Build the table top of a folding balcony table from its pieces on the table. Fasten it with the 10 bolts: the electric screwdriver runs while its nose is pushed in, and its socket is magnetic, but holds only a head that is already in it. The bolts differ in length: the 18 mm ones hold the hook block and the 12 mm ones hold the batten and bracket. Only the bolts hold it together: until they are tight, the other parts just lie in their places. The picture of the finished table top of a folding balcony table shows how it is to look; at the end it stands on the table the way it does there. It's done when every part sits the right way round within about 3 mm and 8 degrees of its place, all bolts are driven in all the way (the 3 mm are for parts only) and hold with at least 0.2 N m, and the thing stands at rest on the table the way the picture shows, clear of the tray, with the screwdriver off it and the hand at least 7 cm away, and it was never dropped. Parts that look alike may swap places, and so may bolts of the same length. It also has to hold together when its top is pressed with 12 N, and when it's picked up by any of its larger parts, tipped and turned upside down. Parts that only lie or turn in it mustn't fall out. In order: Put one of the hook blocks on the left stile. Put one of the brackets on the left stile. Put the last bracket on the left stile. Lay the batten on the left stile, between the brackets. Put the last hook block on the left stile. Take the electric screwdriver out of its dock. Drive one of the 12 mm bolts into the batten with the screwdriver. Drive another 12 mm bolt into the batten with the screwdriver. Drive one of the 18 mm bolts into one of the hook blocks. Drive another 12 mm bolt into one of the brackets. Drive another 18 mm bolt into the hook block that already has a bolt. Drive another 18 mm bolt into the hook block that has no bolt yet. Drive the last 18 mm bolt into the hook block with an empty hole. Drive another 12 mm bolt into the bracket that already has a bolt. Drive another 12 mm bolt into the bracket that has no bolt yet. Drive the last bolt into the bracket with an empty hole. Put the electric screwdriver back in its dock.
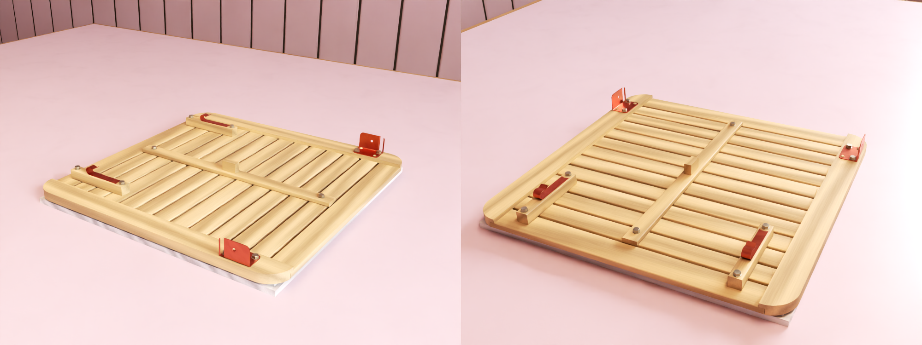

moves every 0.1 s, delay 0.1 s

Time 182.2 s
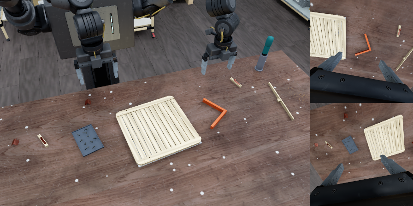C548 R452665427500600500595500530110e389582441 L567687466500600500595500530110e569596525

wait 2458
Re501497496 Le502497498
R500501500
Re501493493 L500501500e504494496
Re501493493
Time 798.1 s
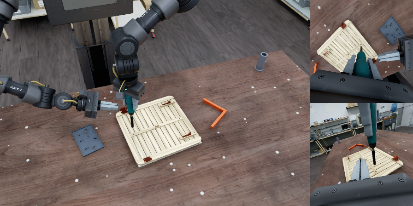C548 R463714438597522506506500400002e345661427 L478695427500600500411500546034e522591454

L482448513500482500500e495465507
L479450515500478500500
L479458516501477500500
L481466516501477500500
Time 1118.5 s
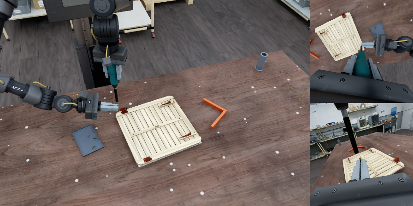C548 R464715437598517506506500400002e345663432 L463672438500600500402500519034e517579454

L500504497
L500506497
L500507498
L500506499
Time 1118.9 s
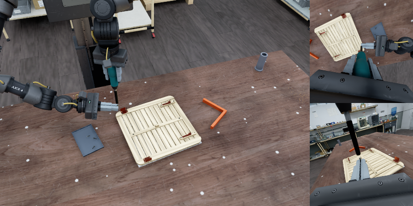C548 R464715437598517506506500400002e345663432 L463674437500600500402500519034e517581454

L500505500
L500504501
L500503501
L500502501500505500500
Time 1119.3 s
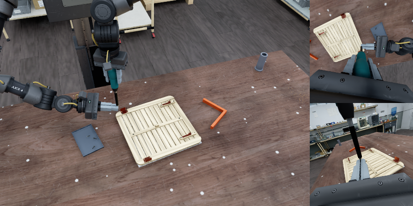C548 R464715438598517506506500400002e345663432 L463676437500600500402500519034e517583454

L500501500500513500500
L500500501500524500500
L500500501500533500500
L500499501500540500500
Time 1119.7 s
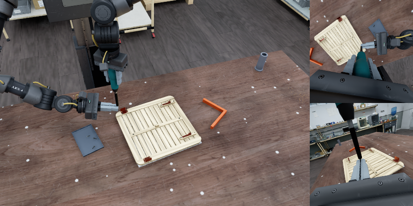C548 R464715437598517506506500400002e345663432 L463677437500600500408500540034e516582453

L499499500500543501500e496490502
L499499500500545501500
L499499500500546500500
L499499501500546500500
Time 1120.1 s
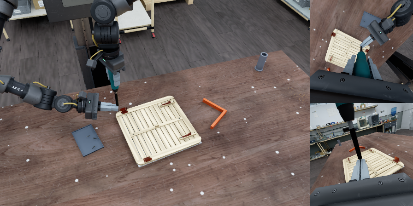C548 R464715437598517506506500400002e345663432 L463677437500600501444499583034e515579454

L500499501500546500500
L500499501500546501500
L501499502500545500500
L500498501500545500500e494489502
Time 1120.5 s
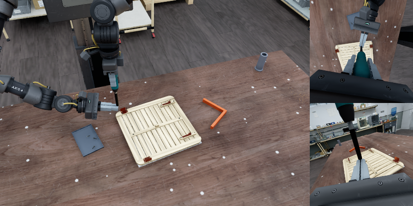C548 R464715437598517506506500400002e345663432 L463677437500600501502499600034e513577454

L500498501500543500500
L500498501501543500500
L500499501500541500500
R500500500 L501499500
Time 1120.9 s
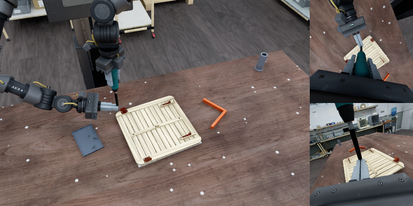C548 R464715438598517506506500400002e345663432 L463677438500600500556500583034e512573455

L501500500500504500500
L500500500500491500500
L500500500500490499500
L500498500500494499500
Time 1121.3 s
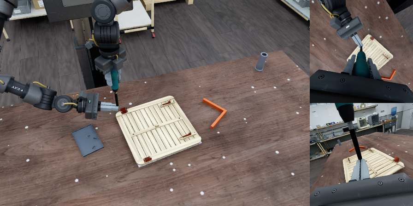C548 R464715437598517506506500400002e345663432 L463677438500600500562500578034e511573455

L500497500500497500500
hold
hold
hold
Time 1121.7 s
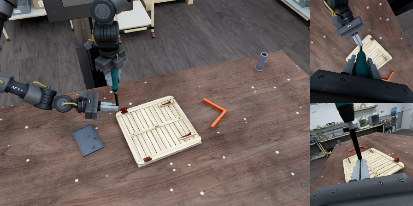C548 R464714437598517506506500400002e345663432 L463677437500600501559500580034e512573455

hold
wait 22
R500501500500500500508
hold
hold
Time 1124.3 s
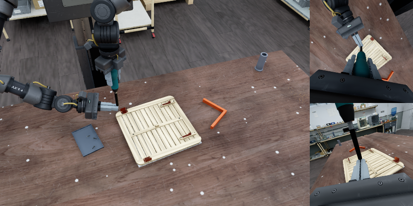C548 R464715437598517506506500400002e345663432 L463677437500600501559500580034e512573455

R500500501
R497499501 L500498501
R491499500
R484499499 L500496500
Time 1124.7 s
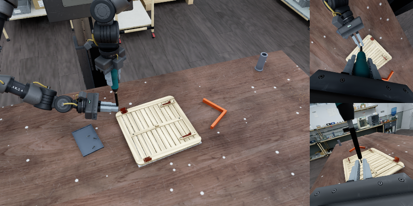C548 R463715438598517506506500400010e345663432 L463677437500600500559500580034e511573455

R479500499502500501500 L501491500
R477501499507501504500 L507485499500498500500
R477504498514503508500 L519482498500496500500
R480506497520505512500 L533485496500493500500
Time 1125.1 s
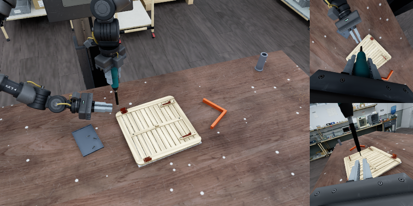C548 R456715437598519506505504400010e339661433 L464674437500600501559500581034e513571456

R482507496525507516500 L546490494500489500500e534491514
R485507496528509517500 L554497494500487500500
R486508495529511518500e493482490 L557500494500486500500
R487509496528513518500 L559504494500486499500
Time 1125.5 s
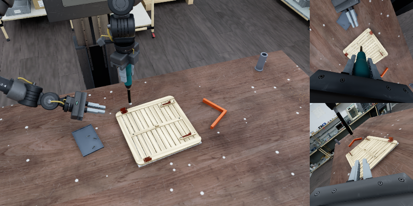C548 R449717436594535506493534406010e333655431 L479670435500600500548500588034e525568461

R488509496527514518500 L558507494500486499500
R489509497527516518500 L557511494500486500500
R489509496526517518500 L557514494500486500500
R490509496525519519500 L557517494500486500500e535521516
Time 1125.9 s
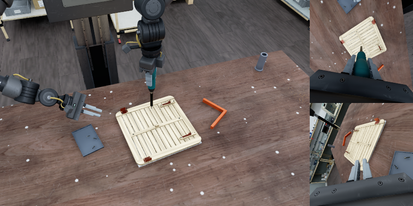C548 R443721434583556506463562432010e332649427 L504673432500600501529500596034e544572469

R490510496523520519500 L556518494500487499500
R491509496522521518500e514489487 L555520494500487499500e531527515
R491509496521522518500 L554521493499488500500e528530514
R490509496520524518500 L553525494499488500500
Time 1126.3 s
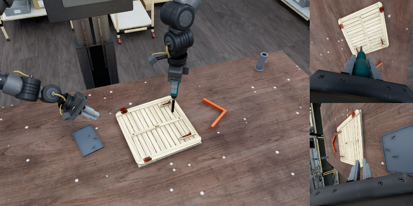C548 R440725433571571505436567461010e335646424 L523680430500600501514499599034e553579474

R491509496519525518500 L550531495500488500500
R491510496517526518500 L542535497500490499500
R491510495516527518500 L531537498500492499500
R491511497515528518500 L520533498
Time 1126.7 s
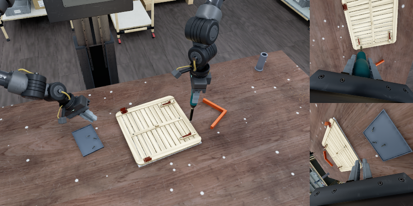C548 R437728431554584505416554501010e342643420 L542692428499600501498499600034e560590477

R492511497513528518500 L509527498499498500500
R492512497511529518500 L502519499
R492513497509530518500 L499513500
R492514497508531518500e535501495 L499508501
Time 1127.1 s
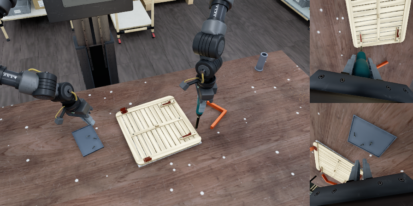C548 R434733429535594504414530542010e353643417 L548703427500600500494500600034e561598477

R492515496506531517500 L499503500
R493517497505529516500
R494519498503525514500
R496520498501519511500
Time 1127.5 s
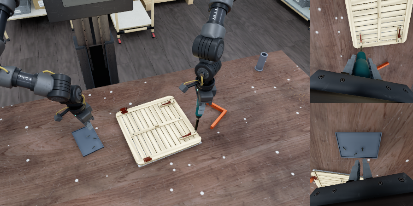C548 R430740428512599503437505577010e368646417 L548706427500600500494500600034e561600476

R497520499500511507500
R498518500
R498514500
R499509501
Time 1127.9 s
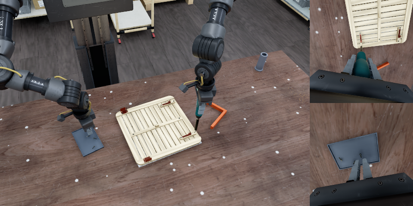C548 R430746427504600503448500585010e372649418 L548705427500600500494500600034e561600476

R500505500
R500501500
hold
hold
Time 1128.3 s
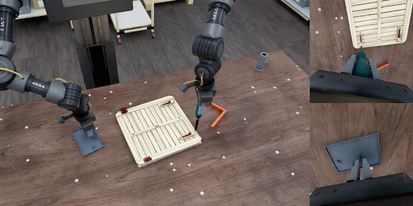C548 R429749427504600503448500585010e372651419 L548705427500600500494500600034e561600476

hold
R500500500
hold
hold
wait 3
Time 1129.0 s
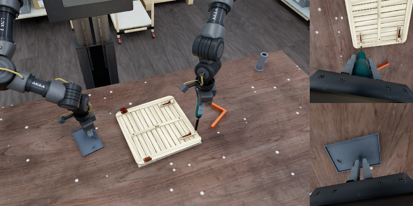C548 R429749427504600503448500585010e372651419 L548705427500600500494500600034e561600476

hold
hold
hold
hold
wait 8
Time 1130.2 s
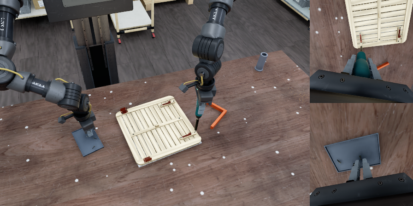C548 R429749427504600503448500585010e372651419 L548705427500600500494500600034e561600476

hold
hold
hold
hold
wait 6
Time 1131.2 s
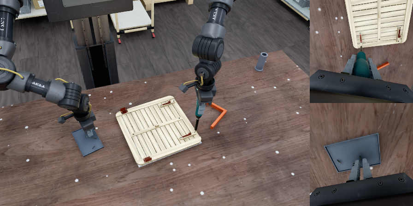C548 R429749427504600503448500585010e372651419 L548705427500600500494500600034e561600476

hold
hold
hold
hold
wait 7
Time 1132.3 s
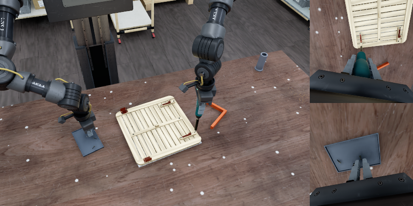C548 R429749427504600503448500585010e372651419 L548705427500600500494500600034e561600476

hold
hold
hold
hold
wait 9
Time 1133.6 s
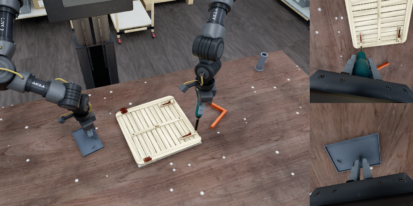C548 R429749427504600503448500585010e372651419 L548705427500600500494500600034e561600476

hold
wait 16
R500502500 L499499501
R499504500 L498500502
R499506500 L498502502
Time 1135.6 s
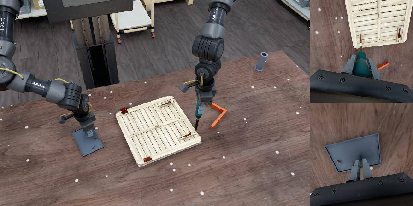C548 R429749427504600503448500585010e372651419 L547706428500600500494500600034e561600476

R499505500 L499505501
R500505500 L500506500
R500504500 L500507500
L500505500
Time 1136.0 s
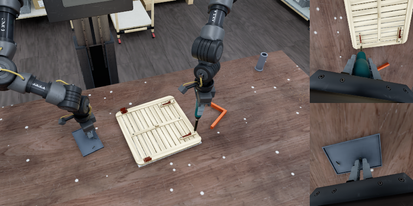C548 R429751427504600503448500585010e372652420 L547708428500600500494500600034e561601476

L500504501
L500503500
L500503500
hold
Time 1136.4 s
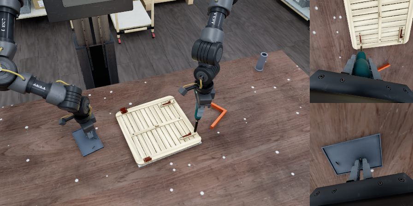C548 R429752427504600503448500585010e373652420 L547710428500600500494500600034e560603476

hold
R500500500500500500497
hold
hold
R500500501500500500497
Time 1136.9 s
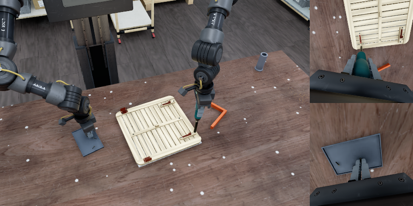C548 R429752427504600503448500585004e373652420 L547710428500600500494500600034e560603475

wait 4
R499500500500500500504
hold
hold
R500500500
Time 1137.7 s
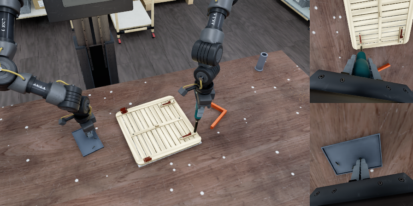C548 R429752427504600503448500585002e373652420 L547710428500600500494500600034e560603475

hold
hold
hold
hold
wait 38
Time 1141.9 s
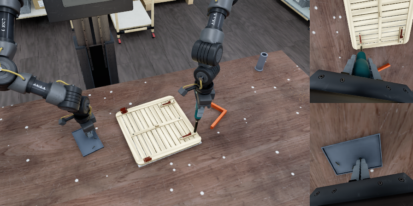C548 R429752427504600503448500585002e373652420 L547710428500600500494500600034e560603475

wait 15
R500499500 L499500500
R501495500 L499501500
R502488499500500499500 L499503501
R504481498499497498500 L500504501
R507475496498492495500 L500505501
